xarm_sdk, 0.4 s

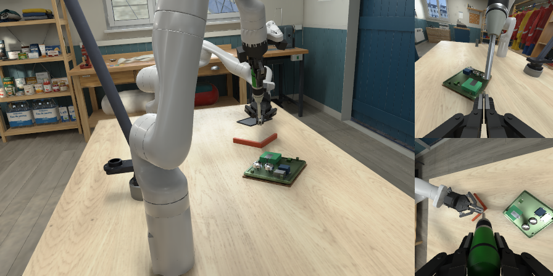R 387 110 1061, 18 44 -88, 4 -90 -44, 37. L 430 229 879, -32 -89 -32, -95 29 14, 2. Camera 71 -945 1265, 12 93 -34, 99 -16 -7
right.set_servo_cartesian([387.0, 109.6, 1061.0, -153.6, -10.1, -2.8])
right.set_gripper_position(365)
left.set_servo_cartesian([430.3, 228.7, 879.0, 157.3, -69.5, -85.5])
left.set_gripper_position(18)

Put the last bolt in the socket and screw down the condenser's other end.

right.set_servo_cartesian([386.9, 109.6, 1062.2, -153.4, -10.2, -2.8])
right.set_gripper_position(282)
left.set_servo_cartesian([426.3, 216.5, 885.1, 179.1, -73.4, -108.9])
left.set_gripper_position(0)
